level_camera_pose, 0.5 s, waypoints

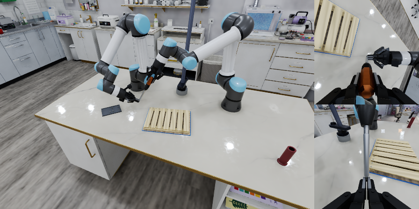R -176 709 1004, 82 56 10, 12 0 -99, 2. L -57 543 1019, -48 87 -8, -87 -49 -11, 29. Camera 805, -2 60 80, 100 3 0
R456677501582556510512500401002 L486636505452587492413451489029

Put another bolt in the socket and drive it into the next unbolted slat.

R457675501578562509512500401001 L485636505451587492414450489010
